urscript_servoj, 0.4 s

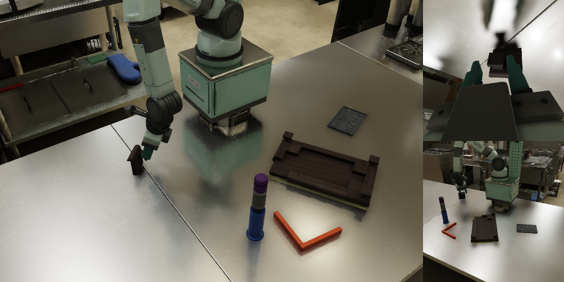R joints 75 50 20 126 -75 40 -35, 112 -368 78, -38 -12 -92, 69 -69 -20, 45. Camera 972 -708 882, -63 42 -65, 56 83 0
servoj([1.3094, 0.8675, 0.3514, 2.1980, -1.3129, 0.6950, -0.6140])
rq_move(134)

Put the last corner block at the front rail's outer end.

servoj([0.9969, 0.9543, 0.2189, 2.2810, -1.6323, 0.9172, -0.0093])
rq_move(126)
